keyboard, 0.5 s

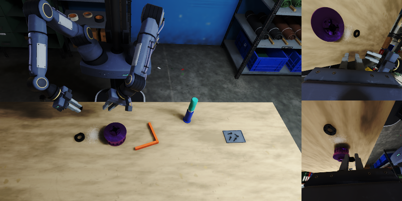R -299 839 614, 60 80 4, -3 -2 100, 18. L -148 806 602, -60 80 -5, -77 -59 -23, 20. Base. Camera 987, 6 77 63, 100 -8 0

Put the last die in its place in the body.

R> d64 f7 w7 k1 q2 l6 x5 L> a28 f16 w8 k6 e7 j6
